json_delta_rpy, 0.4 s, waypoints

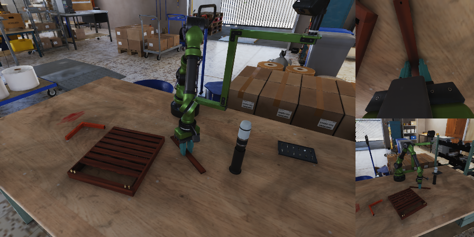R 313 178 15, 0 0 -100, -87 50 0, 24. Camera 871 459 586, -72 -42 -54, -51 86 1

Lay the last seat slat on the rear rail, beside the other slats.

{"arm": {"position": {"x": 1.3, "y": -0.9, "z": 15.9}, "grip": 0.23}}
